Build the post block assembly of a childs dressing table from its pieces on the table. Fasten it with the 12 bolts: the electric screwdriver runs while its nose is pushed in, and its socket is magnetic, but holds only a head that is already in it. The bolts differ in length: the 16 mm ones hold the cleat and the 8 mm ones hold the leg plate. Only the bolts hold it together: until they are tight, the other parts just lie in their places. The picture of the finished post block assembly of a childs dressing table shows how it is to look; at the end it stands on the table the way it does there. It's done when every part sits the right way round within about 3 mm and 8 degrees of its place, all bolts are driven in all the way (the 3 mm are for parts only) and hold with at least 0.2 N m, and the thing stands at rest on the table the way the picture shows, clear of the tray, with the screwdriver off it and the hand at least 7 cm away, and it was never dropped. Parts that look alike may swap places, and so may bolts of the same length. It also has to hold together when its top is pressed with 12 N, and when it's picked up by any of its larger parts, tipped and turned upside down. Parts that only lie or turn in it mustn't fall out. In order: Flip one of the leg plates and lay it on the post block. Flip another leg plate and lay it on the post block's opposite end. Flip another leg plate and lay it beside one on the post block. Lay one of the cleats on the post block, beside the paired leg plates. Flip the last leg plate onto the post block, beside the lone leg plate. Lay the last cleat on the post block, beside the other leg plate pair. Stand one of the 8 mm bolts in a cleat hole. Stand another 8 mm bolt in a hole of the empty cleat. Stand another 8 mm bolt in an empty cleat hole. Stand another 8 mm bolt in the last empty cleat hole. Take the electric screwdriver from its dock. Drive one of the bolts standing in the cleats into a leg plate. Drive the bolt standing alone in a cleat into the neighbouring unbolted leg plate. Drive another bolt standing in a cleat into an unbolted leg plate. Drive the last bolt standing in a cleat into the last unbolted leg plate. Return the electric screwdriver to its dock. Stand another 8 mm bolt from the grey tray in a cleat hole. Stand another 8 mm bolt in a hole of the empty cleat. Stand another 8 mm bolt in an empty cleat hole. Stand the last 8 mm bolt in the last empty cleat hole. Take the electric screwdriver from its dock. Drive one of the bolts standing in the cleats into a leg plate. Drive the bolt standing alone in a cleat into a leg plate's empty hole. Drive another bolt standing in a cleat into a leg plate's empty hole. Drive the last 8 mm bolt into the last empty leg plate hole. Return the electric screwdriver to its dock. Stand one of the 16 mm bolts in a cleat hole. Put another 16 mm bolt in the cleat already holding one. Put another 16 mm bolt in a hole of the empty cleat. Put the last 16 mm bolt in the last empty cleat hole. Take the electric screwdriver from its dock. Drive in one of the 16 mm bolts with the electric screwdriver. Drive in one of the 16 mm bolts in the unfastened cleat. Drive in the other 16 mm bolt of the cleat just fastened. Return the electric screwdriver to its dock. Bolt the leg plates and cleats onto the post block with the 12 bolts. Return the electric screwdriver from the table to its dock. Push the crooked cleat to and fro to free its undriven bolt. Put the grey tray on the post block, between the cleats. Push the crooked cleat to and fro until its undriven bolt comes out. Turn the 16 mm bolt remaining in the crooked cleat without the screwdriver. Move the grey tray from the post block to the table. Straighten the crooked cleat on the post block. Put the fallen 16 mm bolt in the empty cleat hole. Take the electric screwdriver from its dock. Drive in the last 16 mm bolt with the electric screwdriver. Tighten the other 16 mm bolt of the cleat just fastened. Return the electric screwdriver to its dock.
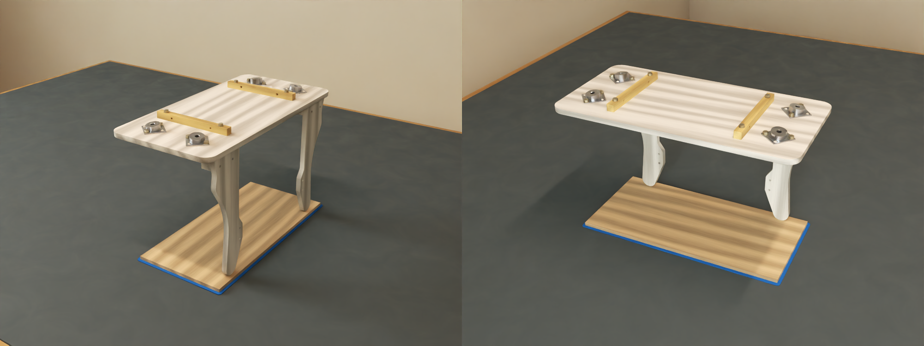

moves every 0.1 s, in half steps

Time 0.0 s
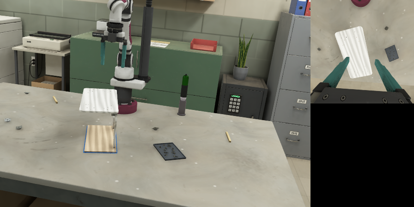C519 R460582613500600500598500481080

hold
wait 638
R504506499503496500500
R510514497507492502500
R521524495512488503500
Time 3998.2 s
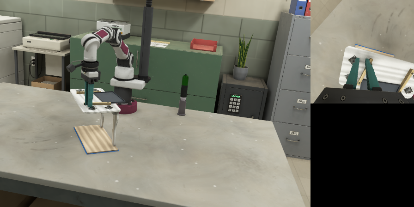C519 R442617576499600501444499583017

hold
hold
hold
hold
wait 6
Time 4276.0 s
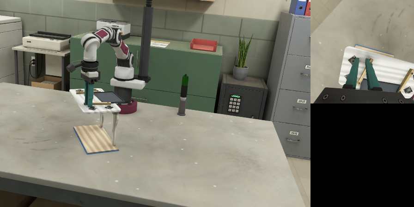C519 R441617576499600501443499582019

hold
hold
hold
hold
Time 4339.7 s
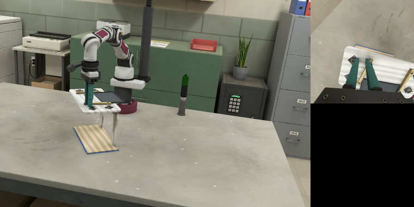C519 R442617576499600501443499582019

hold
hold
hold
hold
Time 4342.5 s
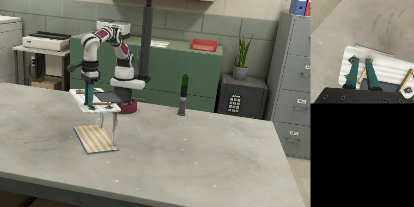C519 R442617576499600501443499582019

hold
hold
hold
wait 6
R498500501500498500490
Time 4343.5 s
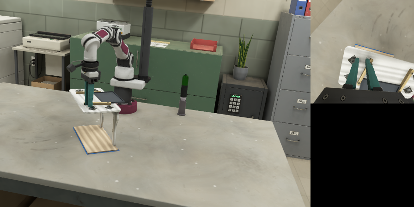C519 R442617576499600501443499582019

hold
hold
hold
R500496500500498500500
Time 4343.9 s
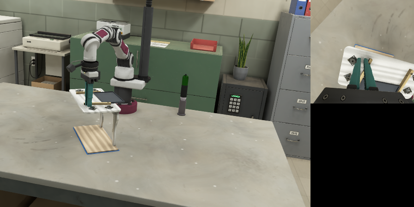C519 R441617577499600501442499581008

R500488500
R502480499
R502478499
R501484502500510500500
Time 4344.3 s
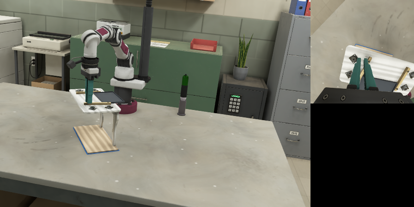C519 R441613576499600501442499581008

R500492500500528500500
R503498498500532500500
R511500492500518500500
R513500490500506500540
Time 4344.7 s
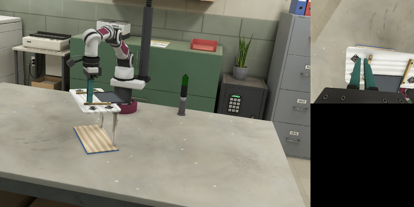C519 R442612576499600501456499590008

R506500495500502500540
R502500499500500500540
R500500500500498500540
R500500500500500500540
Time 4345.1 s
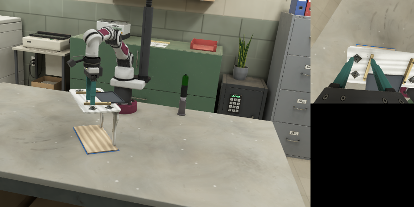C519 R443613575499600501456499590053

R500500500500500500527
hold
hold
R500504500
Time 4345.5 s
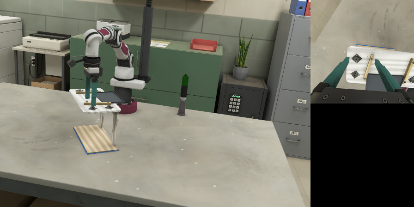C519 R443613575499600501456499590080

R500514500
R500520500
R502520499
R500516500
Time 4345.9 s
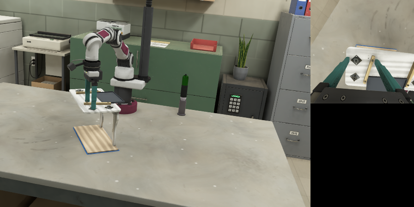C519 R443616575499600501456499590080

R500512500
R500506500
hold
hold
R500500500
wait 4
R500500500500500500492
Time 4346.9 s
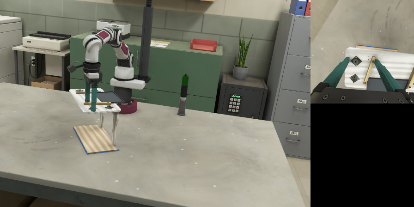C519 R443618575499600501456499590080

hold
hold
hold
R500500500500500500483
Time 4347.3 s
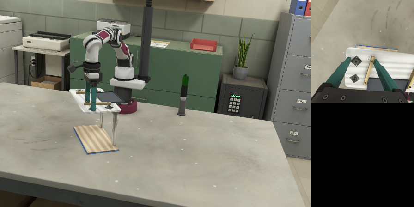C519 R444618575499600500456499590067

hold
R500502503
R500500500
R500500500
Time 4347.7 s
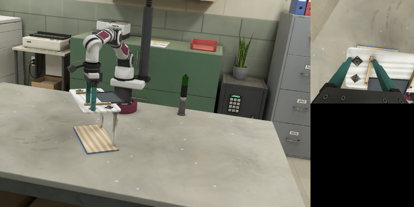C519 R444618574499600500457499590065

hold
R500500497
hold
hold
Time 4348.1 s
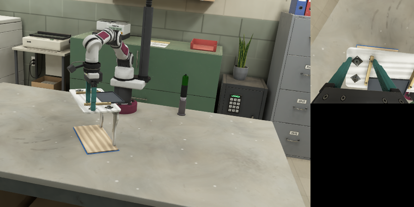C519 R444618574500600501457499590065

hold
hold
hold
hold
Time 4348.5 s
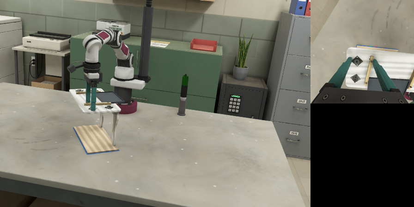C519 R444618574500600501457499590065

hold
hold
hold
hold
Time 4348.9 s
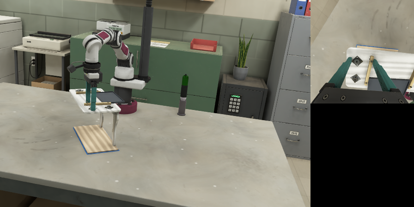C519 R444618574500600501457499590065

hold
R500500497501498502514
R500500497501498502511
hold
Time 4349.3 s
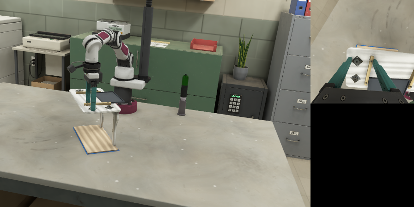C519 R444617574500600501457499590072

hold
hold
hold
R500496500
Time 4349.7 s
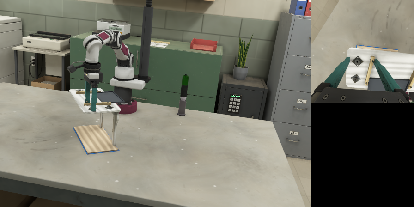C519 R444618574499600501456498590076

R501488502
R501480502
R500476500
R500478500500514500500
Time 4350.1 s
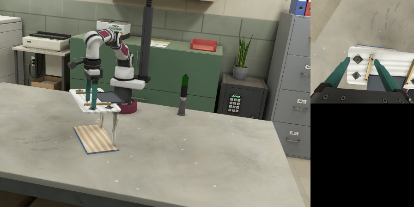C519 R444613574499600501457498590076

R498488501500554500500
R498496501500592500484
R500500500500610500500
R500500500500612500500
